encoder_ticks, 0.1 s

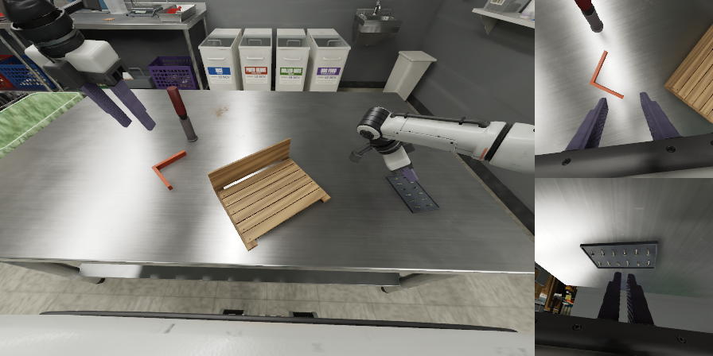R joints 86 38 -106 77 58 -106 -44, 520 -439 73, -7 -73 -68, 100 -10 1, 11. L joints 103 58 -81 94 93 -98 26, 514 329 255, 20 -4 -98, -17 -98 1, 56. Torso joints 301. Base. Head 2 51. Camera 146 2 504, 63 2 -78, 3 -100 0
3030,2479,840,2928,2711,841,1550,11,3215,2712,1125,3112,3106,930,2343,56,301,0,0,2048,2067,2627

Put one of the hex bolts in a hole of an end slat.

3008,2449,766,2985,2603,840,1563,11,3215,2712,1126,3112,3106,929,2343,56,301,0,0,2048,2066,2627
